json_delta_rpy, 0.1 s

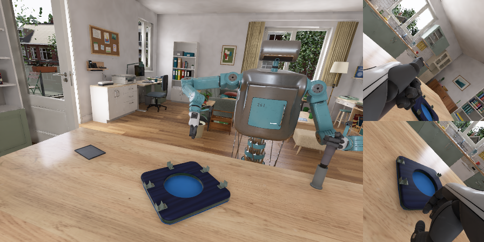R 477 -385 123, 0 0 -100, 100 8 0, 9, tips 17 30 107, 18 64 108, 6 43 74. L 499 151 239, -1 -100 8, -100 1 -3, 0, tips 54 -100 78, 22 -34 63, 5 -30 62. Base. Camera 1350 -204 497, -91 -27 -30, -30 95 7

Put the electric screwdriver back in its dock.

{"left": {"position": {"x": -1.3, "y": 0.2, "z": -0.8}}}
